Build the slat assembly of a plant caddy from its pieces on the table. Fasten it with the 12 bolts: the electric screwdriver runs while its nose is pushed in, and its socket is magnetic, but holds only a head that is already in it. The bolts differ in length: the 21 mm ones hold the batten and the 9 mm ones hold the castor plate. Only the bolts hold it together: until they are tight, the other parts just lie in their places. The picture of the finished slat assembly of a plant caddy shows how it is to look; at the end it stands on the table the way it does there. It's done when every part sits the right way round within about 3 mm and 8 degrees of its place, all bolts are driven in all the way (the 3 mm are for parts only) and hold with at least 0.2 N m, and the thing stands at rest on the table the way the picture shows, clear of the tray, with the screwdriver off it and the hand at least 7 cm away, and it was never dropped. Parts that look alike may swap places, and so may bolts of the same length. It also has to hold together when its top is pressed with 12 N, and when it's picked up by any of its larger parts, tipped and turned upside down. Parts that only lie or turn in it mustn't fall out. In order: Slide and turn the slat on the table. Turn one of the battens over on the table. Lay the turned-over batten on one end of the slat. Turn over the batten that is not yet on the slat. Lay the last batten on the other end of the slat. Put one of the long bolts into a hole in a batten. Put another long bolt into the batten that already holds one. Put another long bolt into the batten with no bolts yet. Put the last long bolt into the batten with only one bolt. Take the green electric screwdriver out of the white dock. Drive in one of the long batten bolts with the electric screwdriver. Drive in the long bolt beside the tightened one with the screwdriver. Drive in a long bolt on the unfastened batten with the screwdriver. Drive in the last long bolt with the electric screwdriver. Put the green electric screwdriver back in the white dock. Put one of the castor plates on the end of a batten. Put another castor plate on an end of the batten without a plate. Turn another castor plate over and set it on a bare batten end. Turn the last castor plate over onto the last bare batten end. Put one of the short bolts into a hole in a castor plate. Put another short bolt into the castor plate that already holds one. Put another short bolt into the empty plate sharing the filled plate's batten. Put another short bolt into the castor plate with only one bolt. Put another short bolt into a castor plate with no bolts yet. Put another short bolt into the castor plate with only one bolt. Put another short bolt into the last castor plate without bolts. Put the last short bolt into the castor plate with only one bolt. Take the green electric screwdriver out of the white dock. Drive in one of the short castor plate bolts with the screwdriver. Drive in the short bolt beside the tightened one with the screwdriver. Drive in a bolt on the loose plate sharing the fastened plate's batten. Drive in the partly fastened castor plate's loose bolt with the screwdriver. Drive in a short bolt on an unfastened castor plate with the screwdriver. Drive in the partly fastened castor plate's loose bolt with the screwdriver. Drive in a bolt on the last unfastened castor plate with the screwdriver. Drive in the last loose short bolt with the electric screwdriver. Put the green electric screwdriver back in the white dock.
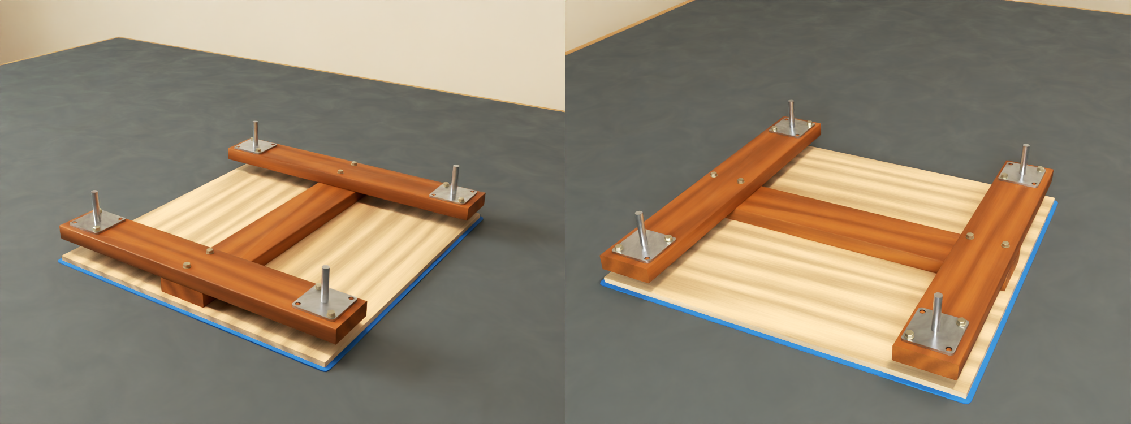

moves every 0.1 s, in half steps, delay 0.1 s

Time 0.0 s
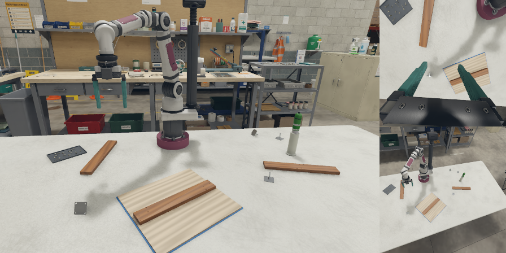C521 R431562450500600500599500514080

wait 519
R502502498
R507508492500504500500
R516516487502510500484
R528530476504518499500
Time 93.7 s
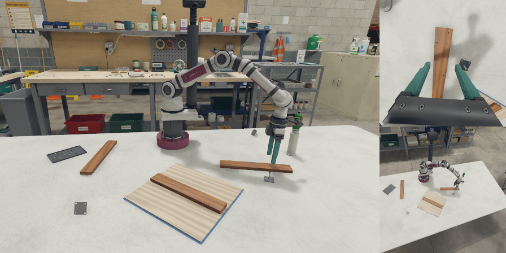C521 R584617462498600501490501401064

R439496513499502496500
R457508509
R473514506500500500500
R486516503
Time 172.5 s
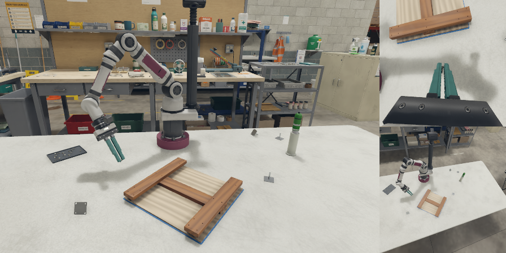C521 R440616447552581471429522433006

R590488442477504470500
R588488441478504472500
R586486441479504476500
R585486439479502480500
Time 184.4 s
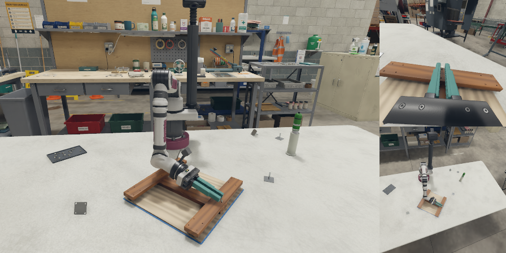C521 R527618398582524448447499415010

R450490513513506495500
R432490516521508494500
R417490522527510490500
R407492526531510490500
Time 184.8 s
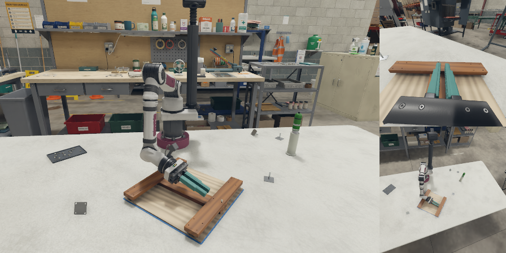C521 R515616401580528447442511419010

R404496530532512489500
R407500536532514487500
R411500541532514487500
R409498545534514489500
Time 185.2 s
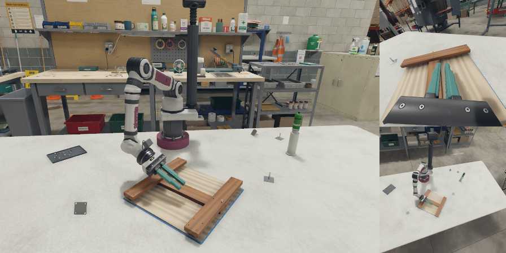C521 R492615410577534446437537432010

R410498547534514489500
R413498551532512489500
R413498555533512491500
R413498555533512493500
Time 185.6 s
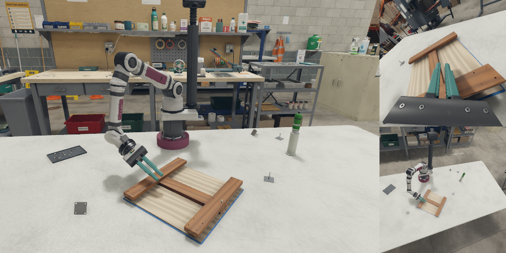C521 R475614419575539447435555448010

R413500555534512497500
R411502555535512499500
R411504553535510503500
R411506551536510507500
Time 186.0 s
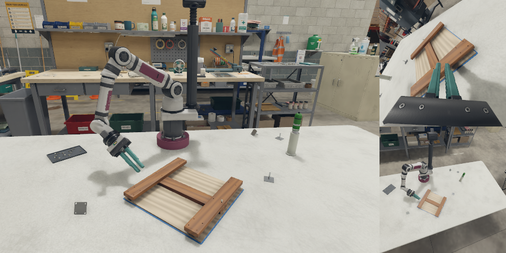C521 R456614431571550451432567470010

R410506547535510511500
R411506545535508513500
R411506543534510515500
R410508537532512518500
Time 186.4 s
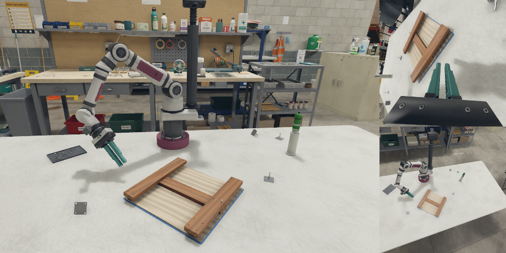C521 R437615442564566461426567492010

R409508533531512520500
R408508531531512520500
R405508532529514521500
R405508534527516523500
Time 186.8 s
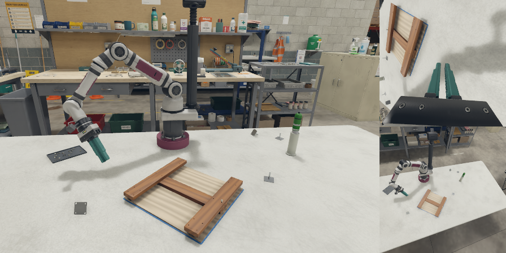C521 R417617449551581472418556514010

R403508535525518523500
R403508535525518523500
R403508537525520523500
R404508540523522524500
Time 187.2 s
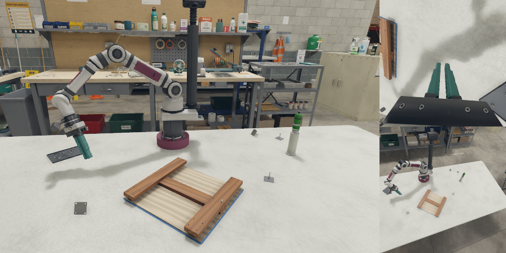C521 R396618457534592482414539534010

R405506542521524524500
R403504545519524525500
R405502546519524525500
R408502550517524525500
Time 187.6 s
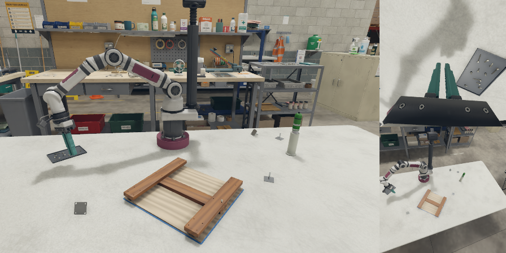C521 R376619467517598492417519553010

R411502553517526523500
R413504555517526523500
R423506553515524521500
R434510546512520520500
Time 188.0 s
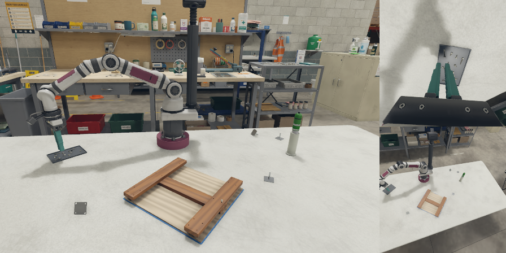C521 R358620478501600503427499569010

R450516537510516516500
R466520525506510511500
R481520516504506507500
R491516506
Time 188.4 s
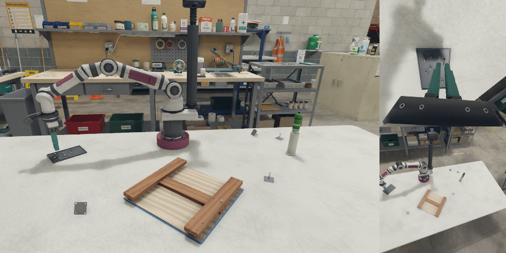C521 R348624486493599509436488576010

R498512500
hold
hold
hold
hold
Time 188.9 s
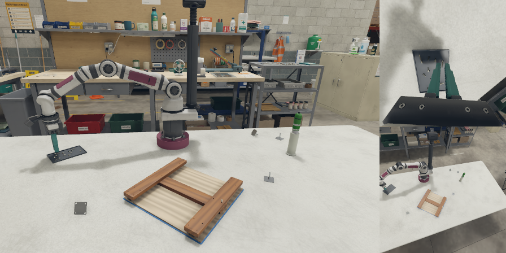C521 R348625486492599509436488576010

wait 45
R500498500
R500494502
R503488504505500503500
R505484503508500507500
R505486503508498507500
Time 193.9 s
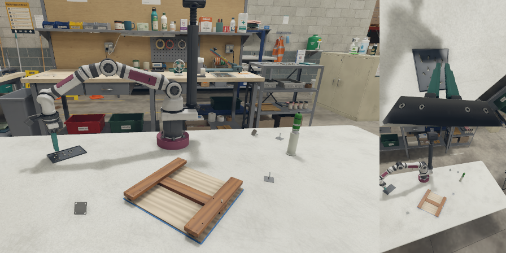C521 R348624486491599511436486576010

R505494503509498506500
R505504503507498505500
R503514504505500503500
R500514502
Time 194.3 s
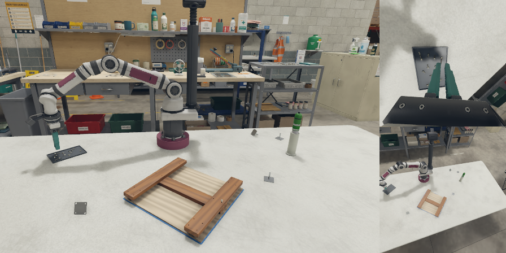C521 R349623487486598516436478574010

R502510502
R502506500
R500502500
hold
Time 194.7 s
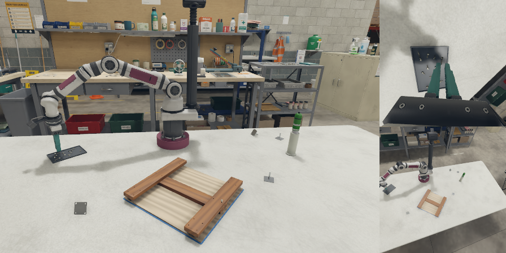C521 R349625487485597517437477574010

hold
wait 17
R495504497498500498500
R491508494
R488510492497500496500
